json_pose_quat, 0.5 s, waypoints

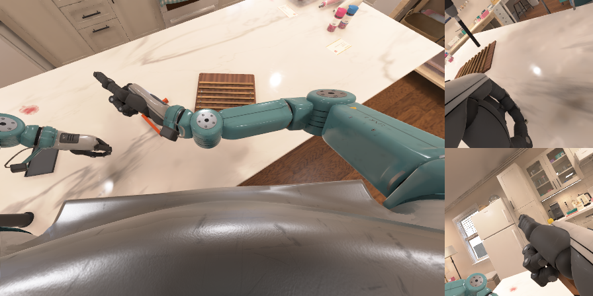R 342 235 278, -22 96 -18, 91 27 32, 0, tips 55 100 78, 22 41 60, 5 37 62. L 346 412 35, -5 -6 -100, -18 98 -5, 0, tips 18 -39 106, 20 -52 108, 7 -45 63. Base. Head -4 68. Camera 136 -4 550, 37 -3 -93, -7 -100 0
{"right": {"position": [0.342, 0.235, 0.278], "rotation": [0.428, -0.371, -0.673, -0.476], "gripper": 0.000, "thumb": [0.055, 0.100, 0.078], "index": [0.022, 0.041, 0.060], "middle": [0.005, 0.037, 0.062]}, "left": {"position": [0.346, 0.412, 0.035], "rotation": [0.026, 0.092, -0.995, 0.030], "gripper": 0.000, "thumb": [0.018, -0.039, 0.106], "index": [0.020, -0.052, 0.108], "middle": [0.007, -0.045, 0.063]}, "base": [0.000, 0.000, 0.000], "head": [-0.068, 1.186]}

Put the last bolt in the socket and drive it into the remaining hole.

{"right": {"position": [0.301, 0.250, 0.271], "rotation": [0.356, -0.241, -0.785, -0.446], "thumb": [0.054, 0.100, 0.078], "index": [0.022, 0.043, 0.058], "middle": [0.005, 0.040, 0.057]}, "left": {"position": [0.382, 0.358, 0.040], "rotation": [0.061, 0.099, -0.993, 0.027], "thumb": [0.019, -0.044, 0.103], "index": [0.020, -0.047, 0.105]}}
